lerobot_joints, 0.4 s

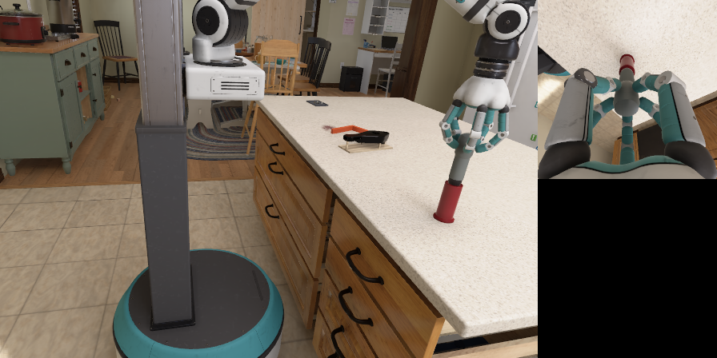R joints 38 45 77 0 58 52, 564 -400 951, 0 0 -100, 0 -100 0, 36, tips 0 -28 143, 24 -8 142, 15 20 142, -15 21 142, -24 -8 142. Torso joints 695. Base. Camera -55 -1029 1184, 24 88 -41, 97 -23 6
{"j1.pos": 38.4, "j2.pos": 45.1, "j3.pos": 76.7, "j4.pos": -0.3, "j5.pos": 58.3, "j6.pos": 51.6, "grip.pos": 23, "thumb_x.pos": 0.0, "thumb_y.pos": -28.3, "thumb_z.pos": 142.9, "index_x.pos": 24.5, "index_y.pos": -8.0, "index_z.pos": 142.1, "middle_x.pos": 14.5, "middle_y.pos": 20.0, "middle_z.pos": 141.7, "ring_x.pos": -15.0, "ring_y.pos": 20.7, "ring_z.pos": 141.9, "little_x.pos": -24.5, "little_y.pos": -7.7, "little_z.pos": 142.0, "t1.pos": 695.0, "forward.pos": 0.0, "left.pos": 0.0, "turn_left.pos": 0.0}

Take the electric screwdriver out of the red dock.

{"j1.pos": 38.4, "j2.pos": 48.9, "j3.pos": 77.4, "j4.pos": -0.3, "j5.pos": 53.6, "j6.pos": 51.5, "grip.pos": 39, "thumb_x.pos": 0.0, "thumb_y.pos": -37.8, "thumb_z.pos": 146.8, "index_x.pos": 37.3, "index_y.pos": -12.0, "index_z.pos": 146.8, "middle_x.pos": 23.1, "middle_y.pos": 31.7, "middle_z.pos": 146.7, "ring_x.pos": -22.3, "ring_y.pos": 30.5, "ring_z.pos": 146.5, "little_x.pos": -36.5, "little_y.pos": -11.9, "little_z.pos": 146.9, "t1.pos": 695.0, "forward.pos": 0.0, "left.pos": 0.2, "turn_left.pos": 0.0}
